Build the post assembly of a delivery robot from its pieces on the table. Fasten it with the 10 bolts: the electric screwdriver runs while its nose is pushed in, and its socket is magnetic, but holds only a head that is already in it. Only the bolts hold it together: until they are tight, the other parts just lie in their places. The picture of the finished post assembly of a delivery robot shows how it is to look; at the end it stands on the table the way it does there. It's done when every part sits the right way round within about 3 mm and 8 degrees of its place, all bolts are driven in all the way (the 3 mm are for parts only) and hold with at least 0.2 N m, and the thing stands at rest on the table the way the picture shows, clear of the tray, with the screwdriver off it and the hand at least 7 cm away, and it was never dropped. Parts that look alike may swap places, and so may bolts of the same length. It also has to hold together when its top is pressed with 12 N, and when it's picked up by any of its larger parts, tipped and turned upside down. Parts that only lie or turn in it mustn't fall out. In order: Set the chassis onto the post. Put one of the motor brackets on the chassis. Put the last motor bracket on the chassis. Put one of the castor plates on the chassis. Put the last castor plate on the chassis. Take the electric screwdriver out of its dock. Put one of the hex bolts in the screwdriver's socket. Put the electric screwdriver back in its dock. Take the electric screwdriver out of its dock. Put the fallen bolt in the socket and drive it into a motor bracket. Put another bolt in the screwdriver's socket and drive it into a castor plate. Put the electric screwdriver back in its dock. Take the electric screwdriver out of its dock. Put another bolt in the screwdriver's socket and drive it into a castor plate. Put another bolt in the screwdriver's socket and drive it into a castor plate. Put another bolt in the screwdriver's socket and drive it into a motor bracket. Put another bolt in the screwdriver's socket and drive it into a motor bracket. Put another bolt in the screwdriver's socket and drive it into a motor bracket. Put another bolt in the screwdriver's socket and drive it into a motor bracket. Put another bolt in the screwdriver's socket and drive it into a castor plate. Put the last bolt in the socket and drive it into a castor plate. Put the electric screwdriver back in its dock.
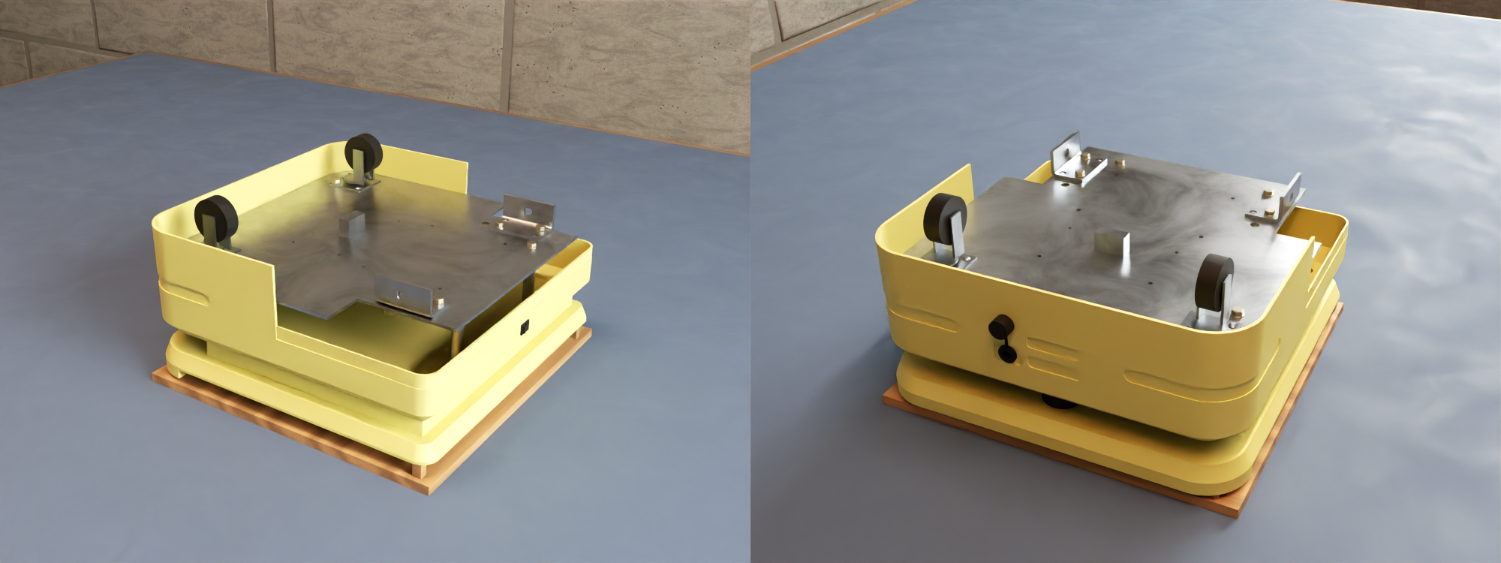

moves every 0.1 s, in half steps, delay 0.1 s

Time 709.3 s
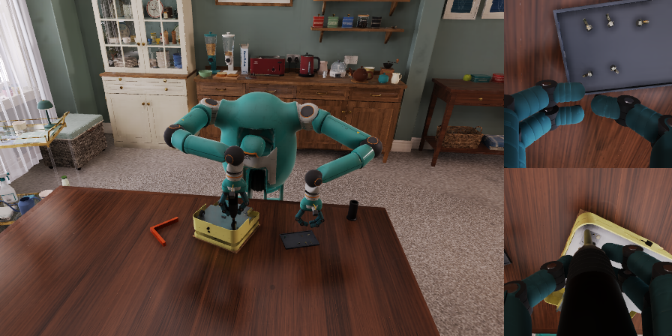C527 R484684515497600501400497501021t500480646i512520646m488518646e425625558 L563720539500600500400500498005t500511629i512489630m488489630e627642571

hold
R498508501
R498504501
R498502501
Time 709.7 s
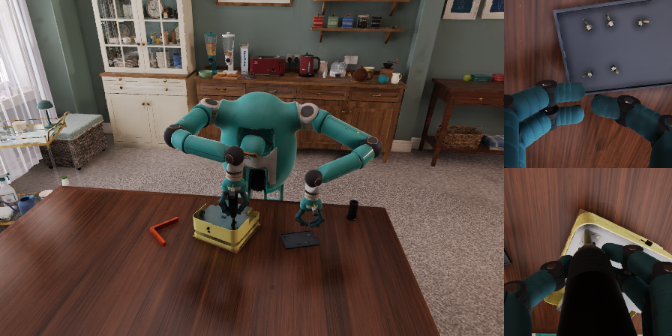C527 R484684515497600501400497501021t500480646i512520646m488518646e425625558 L563720539500600500400500498005t500511629i512489630m488489630e627642571

R497500499
R499498498
R500498500498500501500
hold
